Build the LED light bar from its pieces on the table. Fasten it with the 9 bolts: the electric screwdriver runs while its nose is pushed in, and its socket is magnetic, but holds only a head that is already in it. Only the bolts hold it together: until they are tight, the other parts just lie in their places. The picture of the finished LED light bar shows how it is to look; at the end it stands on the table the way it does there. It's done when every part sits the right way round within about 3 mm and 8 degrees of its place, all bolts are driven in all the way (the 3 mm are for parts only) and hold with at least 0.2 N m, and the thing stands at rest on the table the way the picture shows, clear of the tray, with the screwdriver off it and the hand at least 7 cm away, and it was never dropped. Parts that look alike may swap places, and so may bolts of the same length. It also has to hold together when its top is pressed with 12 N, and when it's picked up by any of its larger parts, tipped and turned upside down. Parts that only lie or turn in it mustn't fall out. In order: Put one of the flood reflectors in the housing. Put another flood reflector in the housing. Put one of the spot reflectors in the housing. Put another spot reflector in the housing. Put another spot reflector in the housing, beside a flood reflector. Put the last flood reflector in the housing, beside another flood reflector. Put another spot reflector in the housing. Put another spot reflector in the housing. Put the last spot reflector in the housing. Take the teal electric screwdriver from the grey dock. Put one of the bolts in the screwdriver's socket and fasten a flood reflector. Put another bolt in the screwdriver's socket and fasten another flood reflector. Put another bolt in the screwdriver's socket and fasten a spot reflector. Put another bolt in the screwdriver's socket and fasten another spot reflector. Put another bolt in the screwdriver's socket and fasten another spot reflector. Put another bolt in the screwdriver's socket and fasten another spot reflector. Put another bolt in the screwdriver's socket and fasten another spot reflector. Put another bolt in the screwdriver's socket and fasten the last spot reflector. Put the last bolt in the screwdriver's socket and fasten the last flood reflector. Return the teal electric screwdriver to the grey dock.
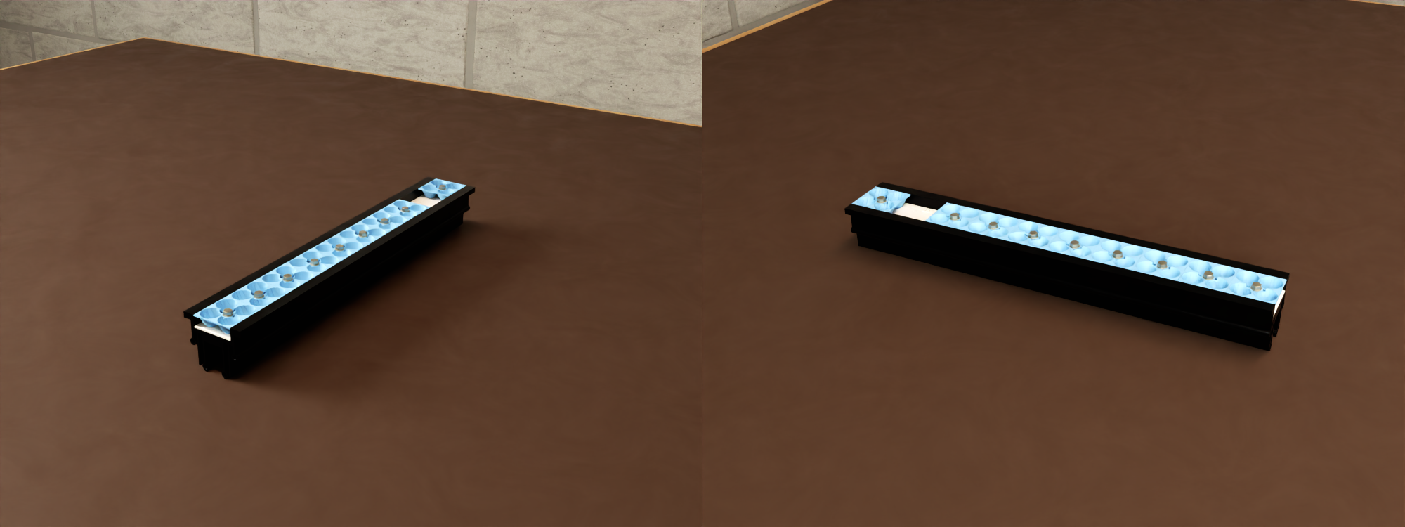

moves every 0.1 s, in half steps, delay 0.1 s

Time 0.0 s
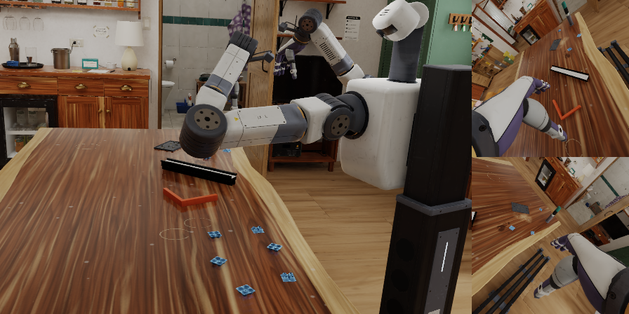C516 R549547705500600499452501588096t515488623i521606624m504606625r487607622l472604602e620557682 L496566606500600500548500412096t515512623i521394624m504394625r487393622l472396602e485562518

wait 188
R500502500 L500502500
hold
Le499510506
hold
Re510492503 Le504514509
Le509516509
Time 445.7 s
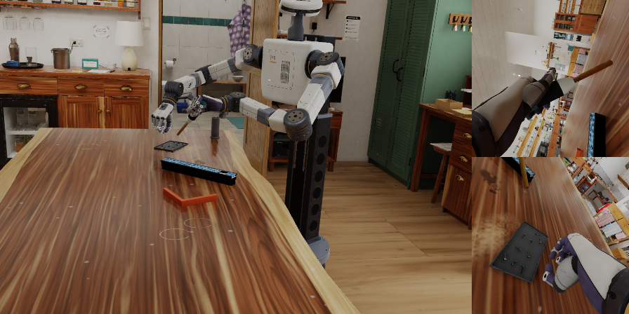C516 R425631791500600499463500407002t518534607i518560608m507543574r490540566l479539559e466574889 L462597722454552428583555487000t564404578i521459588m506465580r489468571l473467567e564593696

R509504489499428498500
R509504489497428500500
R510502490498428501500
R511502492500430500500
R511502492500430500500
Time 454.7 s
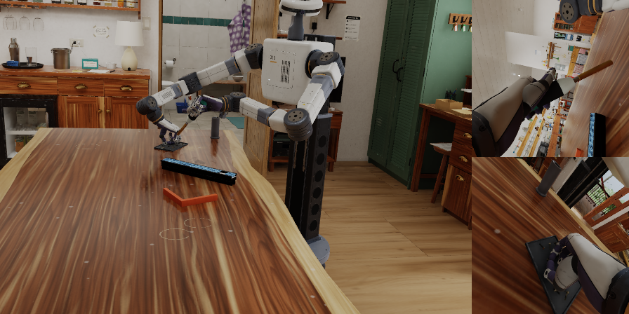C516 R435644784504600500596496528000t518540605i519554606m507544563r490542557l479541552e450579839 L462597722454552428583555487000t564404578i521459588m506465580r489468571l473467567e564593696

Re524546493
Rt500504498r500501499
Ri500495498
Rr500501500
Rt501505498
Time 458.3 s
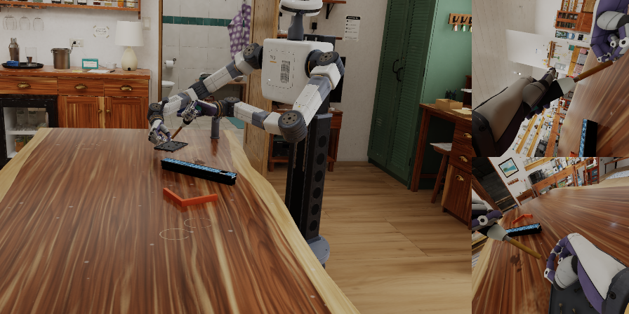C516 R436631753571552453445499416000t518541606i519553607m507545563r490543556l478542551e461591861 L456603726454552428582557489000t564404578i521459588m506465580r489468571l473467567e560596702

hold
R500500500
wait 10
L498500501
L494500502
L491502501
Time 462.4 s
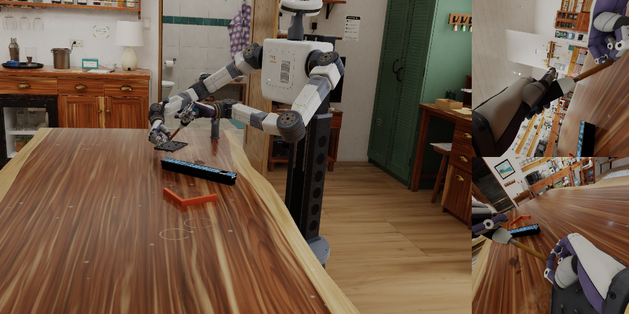C516 R436632753570552452444500417000t518541606i519553607m507545563r490543556l478542551e461591862 L454605727454552428582557489000t564404578i521459588m506465580r489468571l473467567e559596703

L501498504
L497498502
L494498499
L495498496m500499493
L499502496
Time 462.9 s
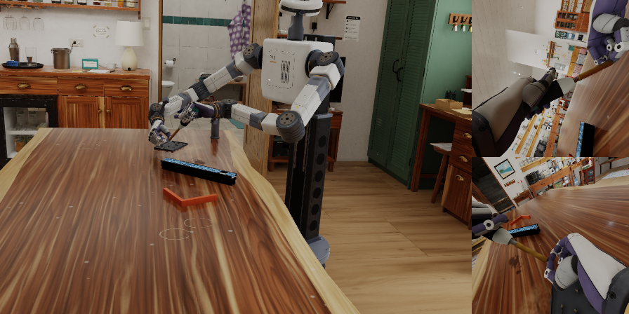C516 R436632753570552452444500417000t518541605i519553607m507545563r490543556l478542551e461591862 L453605727454552428582557489000t564404578i521460588m506465579r489468571l473467567e559597704

L504504495
R501498502498504501500 L506504498502498499500e499498498
R500498503495508503500t501504498 L507502503503494498500
R501498504492512506500 L503500505505492497500
R501500504490514507500 L500498507508490494500
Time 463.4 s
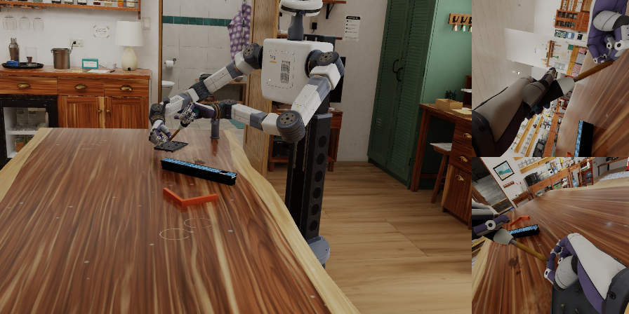C516 R436632753569552449441498419000t518541605i519553607m507545563r490543556l478542551e462591863 L454606726455553428582556491000t564403578i521460588m506465579r489468571l473467567e559596704

R501500502489514508500 L500498503509488491500
R502500499487516509500 L500498500507488493500
R503500500487516509500 L502502499508488494500
R506500501489516508500 L503504498510488493500
R504500499489516508500 L504504502510488493500
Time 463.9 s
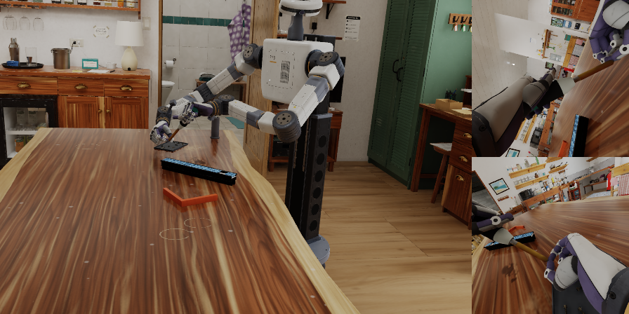C516 R436632753557551436432486428000t518540606i519553607m507545563r490543556l478542551e467595869 L455606727466561428585552503000t565404578i521460588m506465579r489468571l473467567e555597708

R502500499489516508500i501495496 L503504505508488494500
R502500499490512507500 L502502506507490495500
R503498500493508505500 L500500507503492498500i500502495
R502498499498500501500 L498500504500498500500
R502498499505492497500 L497500502497504502500
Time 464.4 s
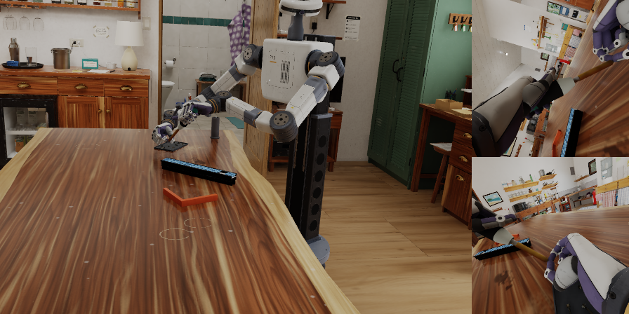C516 R435632753545549425425476438000t517541605i519553607m507545563r490543556l478542551e474600872 L456607728475567430587547514000t564404578i521460588m506465579r489468571l473467567e553598712

R502498496510484490500e465472488 L496498501492510506500r500499495l500499497
R501496494515478487500 L494496502487516509500
R501496494520474486500t502504498i501495497 L494496502487520512500
R500498497521472485500 L496496501487520512500l500500497e518488470
R500498497521470485500 L496496501485520510500
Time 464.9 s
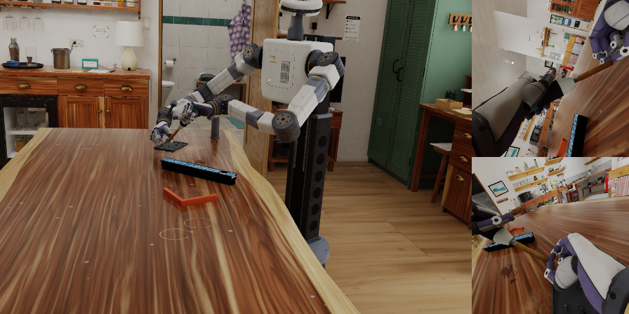C516 R436632753559551437433488427000t517540605i519553607m507545563r490543556l478542551e466594868 L454606727464560428585552501000t564404579i521461588m506466579r489468570l473467566e556598708

R499498496521470485500 L493496500484520512500m500499493
R499498496521472485500 L493496500485520510500
R500498497521472485500 L496496501485520510500i500501495
R500496497520474486500 L496496501485518510500
R500496497517478490500 L496496501489516508500r499499495
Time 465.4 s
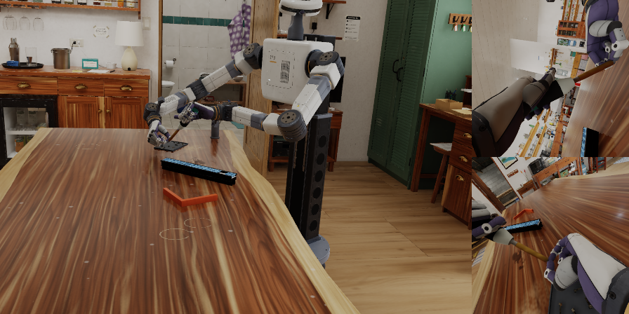C516 R436632753578551464453510412000t518540606i519553607m507545563r490543556l478542551e458589856 L452605727446546429578559479000t564404578i521461587m506466578r489469570l473468566e560595701

R499496498508490497500 L497498500495506503500
R500496500497502502500 L500502500503496498500
R501496502489514508500 L504504502508488494500i500501495l500499497
R502496503484522512500 L507504503511484492500
R504496502482526513500 L508502501513480491500m500499493
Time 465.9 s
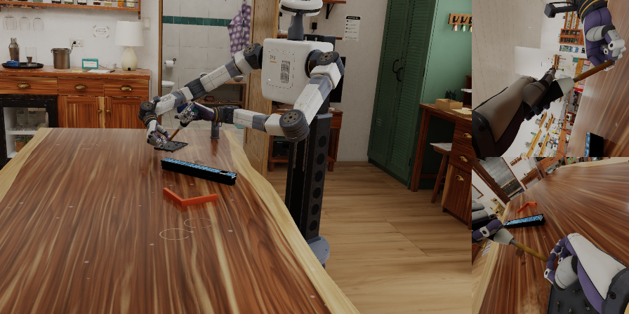C516 R436632753581550470458514410000t518540605i519553607m507545563r490543556l478542551e457588852 L452604727443543430576560475000t564404578i521461587m506466578r489469569l473468565e561595700

R503496500482524513500 L510498500513482491500e483504517
R500498500489514508500 L508494497507488493500
R500500500495506503500 L505492497l500499497
Rt501505498 L502494496502498499500i500501495
hold
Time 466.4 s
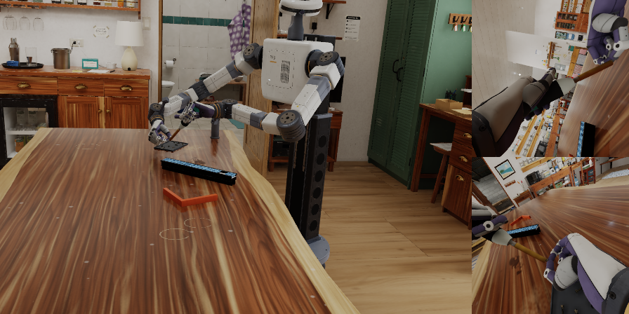C516 R436631753571552452444500417000t518540606i519553607m507545563r490543556l478542551e461591862 L454605727454552428582557489000t564404578i521461587m506467578r489469569l473468565e559596703

hold
Lr500499495
hold
hold
hold
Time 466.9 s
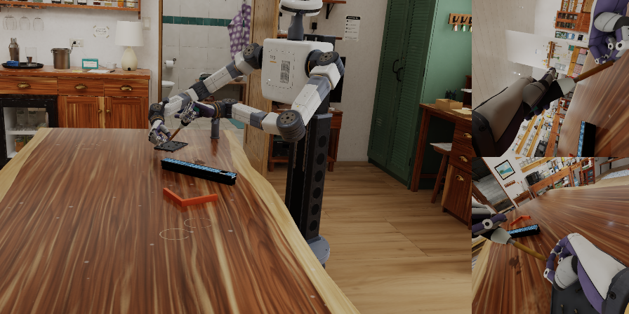C516 R436632753570552452443500418000t519540606i519553607m507545563r490543556l478542551e461591862 L454604726454552428582557489000t564404578i521462587m506467578r489470569l473468565e559596703

L503496500l500499497
L504494499
L505492497
L505494497m500498493
hold
hold
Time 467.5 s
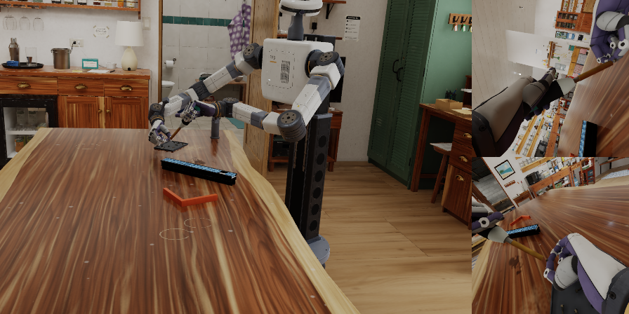C516 R436632753570552452443500418000t519540606i519553607m507545563r490543556l478542551e461591862 L455603726454552428582557489000t564404578i521462587m506467577r489470569l473469565e559596702

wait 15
L498498501
L497500502
L495504503
L495508503
Rt500505497 L495506503
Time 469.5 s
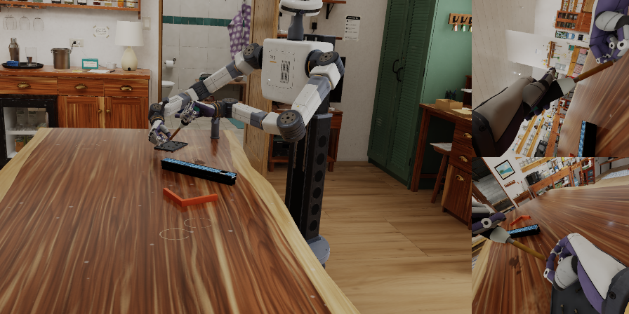C516 R436632753570552452443500418000t519540606i519553607m507545563r490543556l478542551e461591862 L454604726454552428582557489000t564404578i521462587m506467577r489470569l473469565e559596703

L496502505
hold
L498498504
L497496502
L496498498i500501495
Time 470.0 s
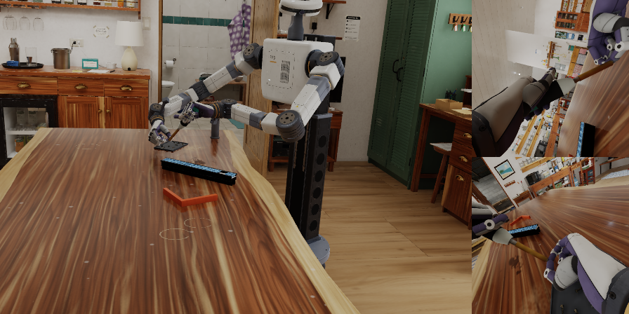C516 R436632753570552452443500418000t518540606i519553607m507545563r490543556l478542551e461591862 L453605727454552428582557489000t564404578i521462587m506467577r489470569l473469565e558596704

L499500496
L501502494
R502498499498502501500 L504502499502498499500
R501498502497506502500 L507502503503494498500
R501498502493510505500 L505500507505492497500
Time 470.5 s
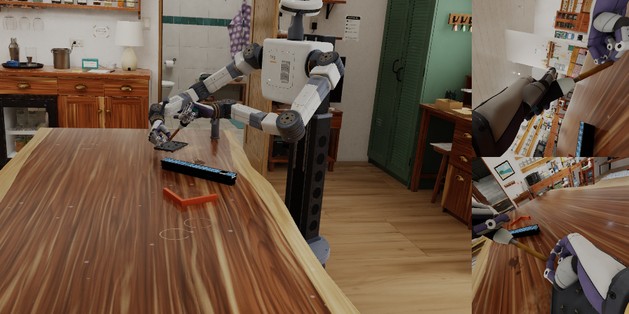C516 R436632753570552451443499418000t518540606i519553607m507545563r490543556l478542551e462591862 L453605726455553428582556490000t564404578i521462586m506467577r489470569l473469565e559596703

R501500502490514507500e512504523 L502498506507490495500
R501502502490516510500 L501498504508488494500
R501502502490516510500 L500500503510488493500
R501500502487516509500 L500500500510488493500
R503500500487516509500 L503504498510488493500
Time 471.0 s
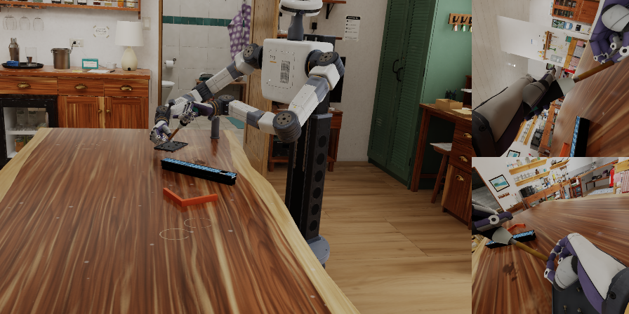C516 R436632753558552437432487428000t518541606i519553607m507545563r490543556l478542551e466594869 L454606727465560428585552503000t564404578i521462586m506467577r489470569l473469565e555598708

R503500500489516508500 L506504501508488494500
R503498500489516508500 L507504503508488494500e489500513
R503498500490512507500 L506502505508490494500
R501498502492510506500 L502500506507492495500
R500498500497504502500 L498498504502498499500
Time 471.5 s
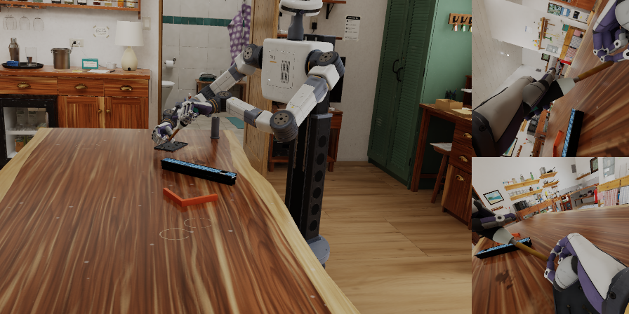C516 R436632752547549426426477437000t518540606i519553607m507545563r490543556l478542551e472598872 L456607728474566430587548513000t564404578i521462586m506467577r489470569l473469565e553598711

R500500500502496496500 L496496501498502504500l500499497
R499500498509486491500 L494496499495510506500
R499500498515478490500 L494496499490514507500
R500500497518474487500 L494494499487518509500
R499500498521474485500 L493494500487520512500
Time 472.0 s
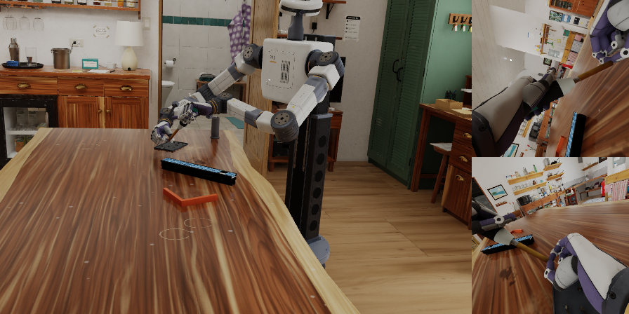C516 R436632753556551434431484429000t518541605i519553607m507545563r490543556l478542551e469596870 L454606728467561428586551505000t565404578i521462586m506467577r489470569l473469564e554598710

R499500498521472485500 L493496500487520512500
R499500498522472487500 L496496501487520512500i501501495r500498495
R500500497521472485500 L496496501487520512500m500498493
R500500497520474486500 L494494499488520511500e515486472
R502500496518474487500 L494494499487518509500i500501495
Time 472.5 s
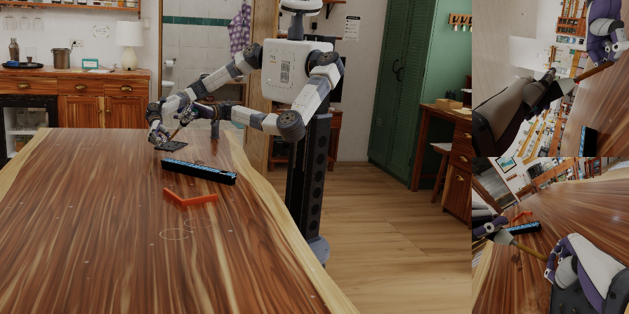C516 R436632753576551460450507414000t517541605i519553607m507545563r490543556l478542551e460590859 L452605728449547428579558482000t565404578i521462586m506467577r489470568l473469564e559596703

R500498497519476489500 L496496501487518509500
L498498501495510506500
R502498499500500500500 L500500500503498500500
R501500502490512507500e508502531 L503502500508490494500
R500500503484520512500 L506502501511484492500i500501495
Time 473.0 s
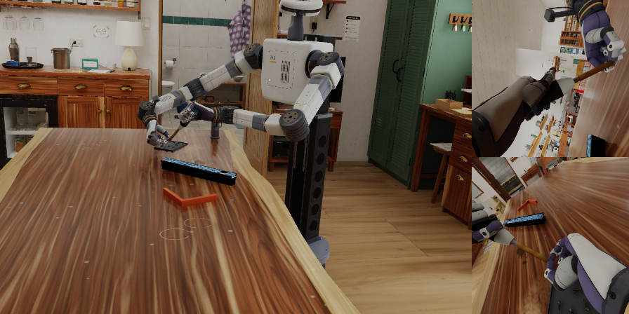C516 R437632753583549473460517410000t517541605i519553607m507545563r490543556l478542551e456588850 L451604727441542431575560473000t565404578i521463586m506467577r489470568l473469564e561594699

R501498502480524514500 L507502500513482491500
R502498503480526514500 L507500500513480491500
R502498503487520509500 L507496500510486493500
L507494500
R500500500498502501500 L503492498
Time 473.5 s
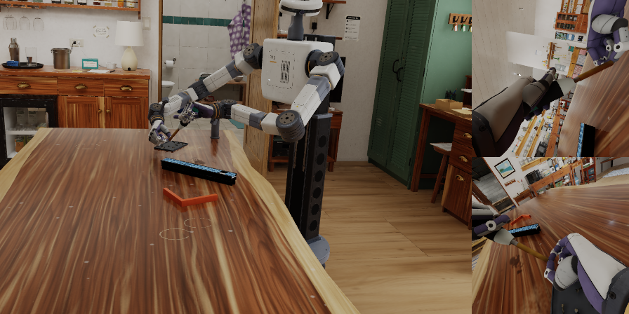C516 R437631753571552452444500417000t518541605i519553607m507545563r490543556l478542551e461590862 L453605727454552428582556488000t565404578i521463586m506467577r489470568l473469564e558596704

hold
L502496499
hold
hold
L500498500503500500500
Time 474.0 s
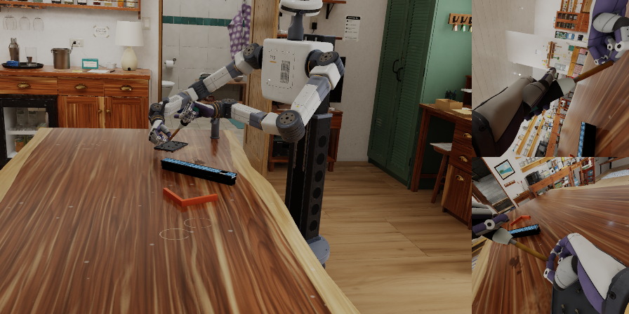C516 R437631753570552452443500418000t518540606i519553607m507545563r490543556l478542551e461590862 L453604727454552428582556488000t565404578i521463586m506467577r489470568l473469564e558596703

hold
hold
hold
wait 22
R500502500t500502499i501497499
Rt500501500i500499500
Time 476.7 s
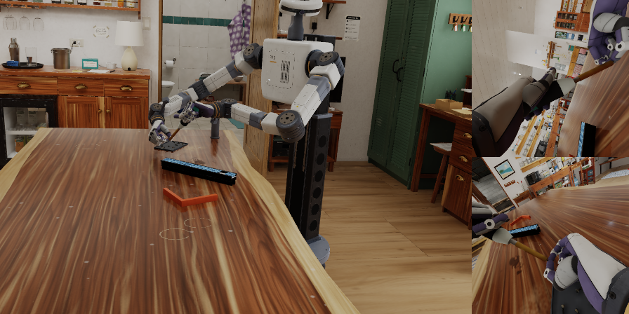C516 R436631753570552452443500418000t518540606i519553607m507545563r490543556l478542551e461590862 L453604727454552428582557489000t565404578i521463586m506467577r489470568l473469564e558596703

Rt500498500i500502500
Rt500495501i499505500
Rt499489500i498512500m500499503r500499502l500499501
Rt499484501i498518500m500499507r500500504l501497503
Rt498486500i498514500m500499508r500499504l500499504
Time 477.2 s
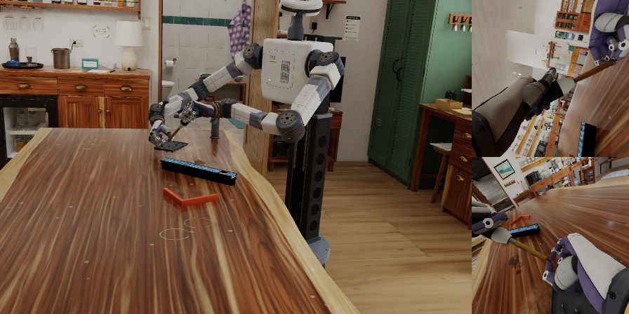C516 R436632753570552452443500418009t518531606i518564607m507544565r490543558l478541552e461590862 L453604727454552428582557489000t565404578i521463586m506467577r489470568l473469564e558596703

Rm500499507r500497504l500499503
Rt499496500m499500505r500497504l500499506
Rr500499504
Rr500500504
Rm500500501r500500502
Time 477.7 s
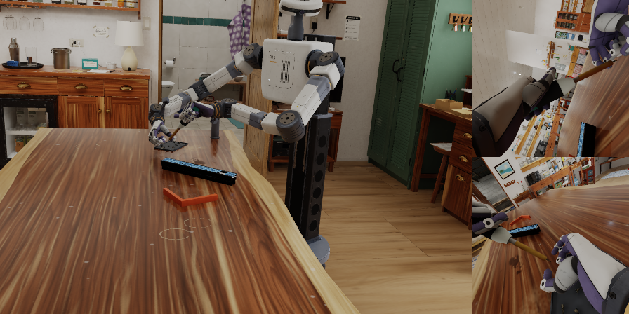C516 R436632753571552452443500418021t517522606i517572607m506544573r490540564l478539559e461590862 L453604727454552428582557489000t565404578i521463586m506467577r489470568l473469564e558596703

Rr500500502 L503496500
L506492498
L510484493
L511478487e503486483
R501486492501502502500 L508466484499500496500
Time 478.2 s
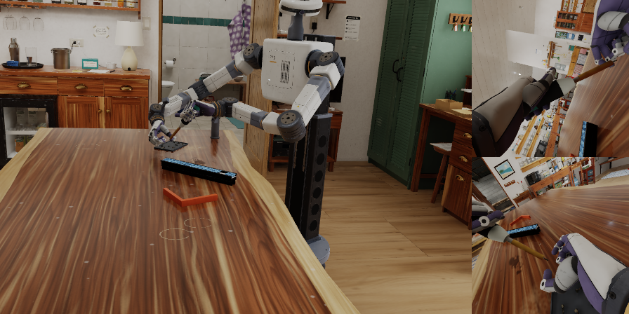C516 R436632753571552452443500418021t517522606i517572607m506543574r490540566l478539559e461590862 L455602726454552428582557489000t565404578i521463586m506467577r489470568l473469564e559596703

R503462473502506503500 L505452477497502492500
R504448450503508505500 L497438468492504489500
R508452428506512508500 L491432457488506484500
R511468411507514510500e470472455 L487440443485506479500e494436457
R515484401509516509500 L482460427480508472500
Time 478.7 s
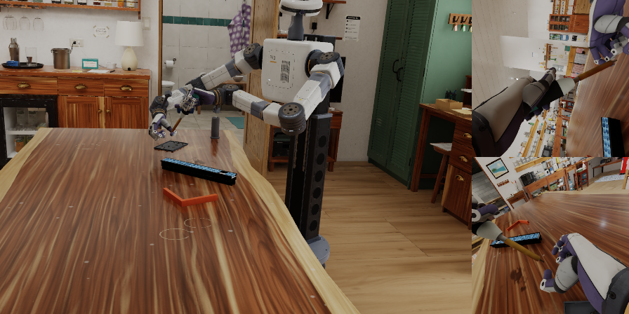C516 R438622739564557449437500422022t517521606i517572607m506543574r490540566l478539559e456585857 L454588716458551425587545481000t565404578i521463586m506467577r489470568l473469564e558584693

R517494392509518509500 L479480412475510469500
R522498386509520509500 L475494407473512465500
R519500388507520510500 L477502409473512465500e507436465
R513504397507518510500 L478504410474512467500
R511516411509516509500 L479512419475510471500
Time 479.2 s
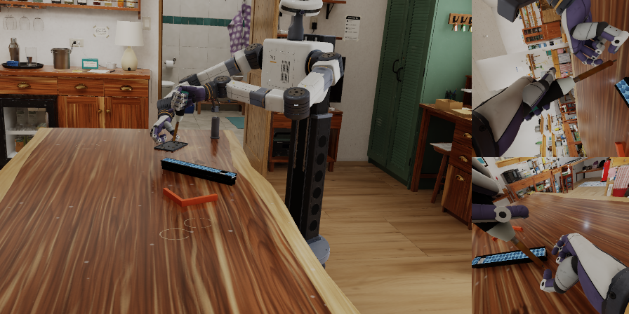C516 R442622713552565444426501432022t517521606i517572607m506543574r490540566l478539559e451581839 L449586695464544417593514467000t565404578i521463586m506467577r489470568l473469564e560571685

R509530427507514507500 L481524435479508478500
R511536446506510505500 L486532453486506483500
R509532464504506502500 L492526469492506489500
R504520482501504502500 L497514485497504495500
L499504496
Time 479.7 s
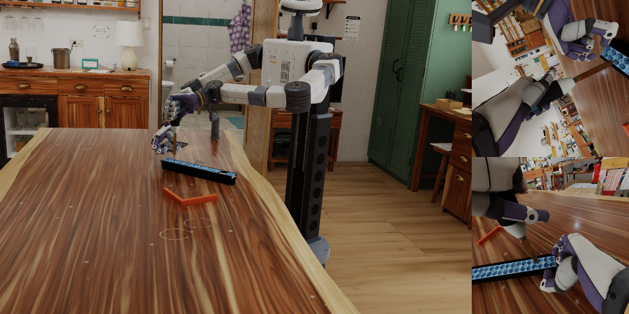C516 R444629698544570444421501439022t517521606i517572607m506543574r490540566l478539559e456585821 L445591680466536413592493461000t565404578i521463586m506467577r489470568l473469564e560564683

hold
hold
hold
hold
hold
hold
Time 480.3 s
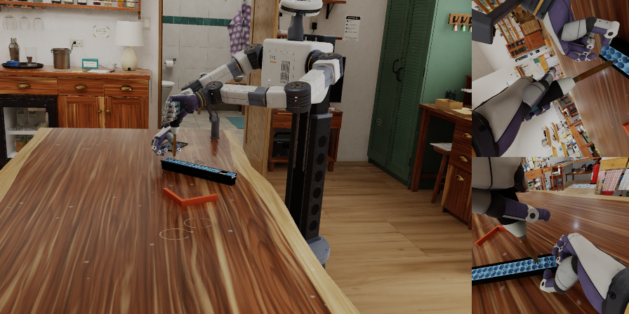C516 R444630697544570444421500439022t517521606i517572607m506543574r490540566l478539559e456586821 L445592680465536413592493460000t565404578i521463586m506467577r489470568l473469564e560565683

hold
hold
hold
hold
hold
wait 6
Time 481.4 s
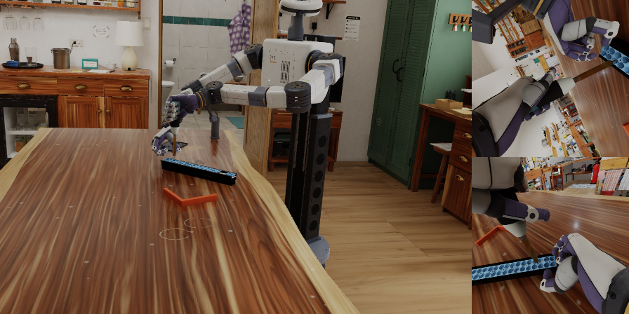C516 R444630697544570444421500439022t517521606i517572607m506543574r490540566l478539559e456586821 L445592680465536413592493460000t565404578i521463586m506467577r489470568l473469564e560565683

hold
hold
hold
hold
hold
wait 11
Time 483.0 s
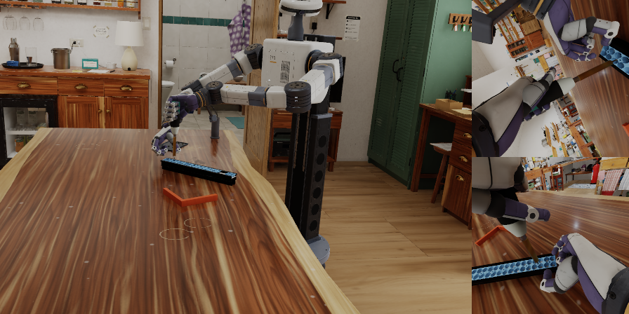C516 R444630697544570444421500439022t517521606i517572607m506543574r490540566l478539559e456586821 L445592680465536413592493460000t565404578i521463586m506467577r489470568l473469564e560565683

hold
hold
hold
hold
hold
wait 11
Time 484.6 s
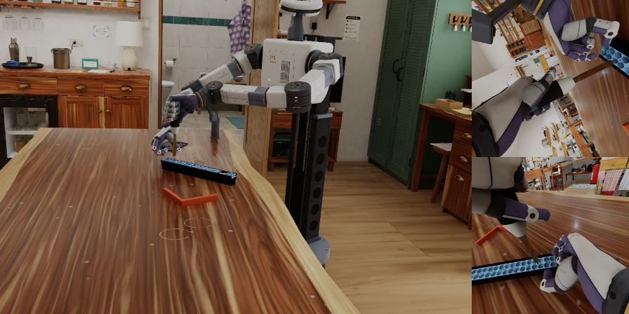C516 R444630697544570444421500439022t517521606i517572607m506543574r490540566l478539559e456586821 L445592680465536413592493460000t565404578i521463586m506467577r489470568l473469564e560565683

hold
L500502497
L503506493
L503508493
L500508497
L500506500
L501506502
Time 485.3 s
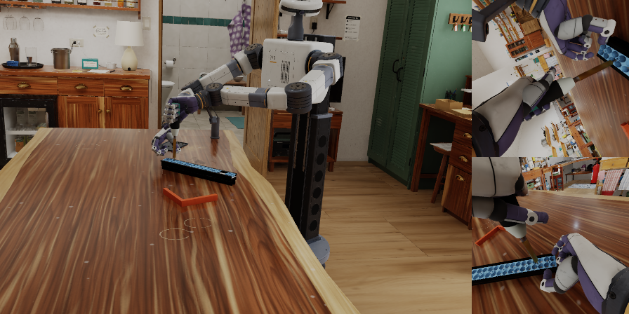C516 R444630697544570444421500439022t517521606i517572607m506543574r490540566l478539559e456586821 L445593679465536413592493460000t565404578i521463586m506467577r489470568l473469564e560565683

L501504502
L501502502
L501500502
L503500500
L502502499
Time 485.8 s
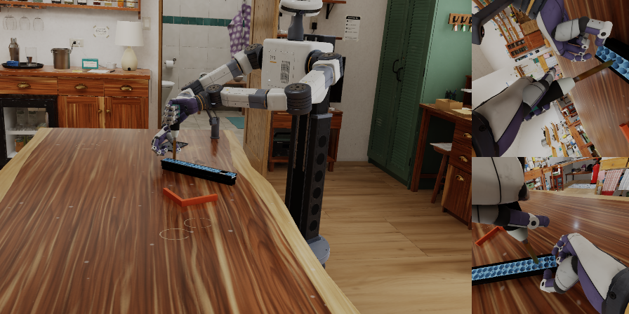C516 R444630697544570444421500439022t517521606i517572607m506543574r490540566l478539559e456586821 L445595679465536413592493460000t565404578i521463586m506467577r489470568l473469564e561566683

L499502498
L497502500
L497500502
L500500503
L501500504
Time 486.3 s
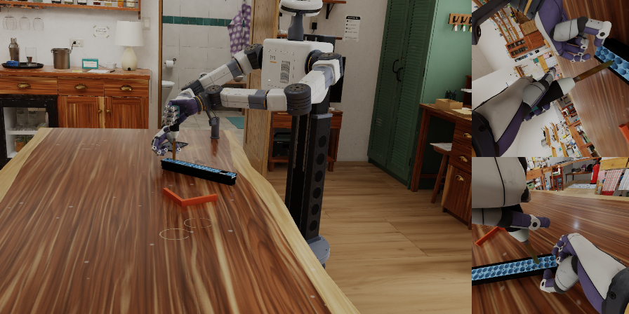C516 R444630697544570444421500439022t517521606i517572607m506543574r490540566l478539559e456586821 L445595679465536414592493460000t565404578i521463586m506467577r489470568l473469564e560567683

L504502502
L506502501
L503502498
L502502496l500499497
L498502497
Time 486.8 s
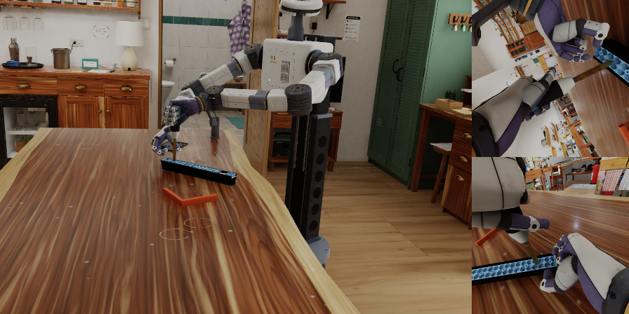C516 R444630697544570444421500439022t517521606i517572607m506543574r490540566l478539559e456586821 L445596679465536414592493460000t565404578i521463586m506467577r489470568l473469564e561567683

L496502498
L496500501499500498500
L498500504m500498493
L501500504
L503500505
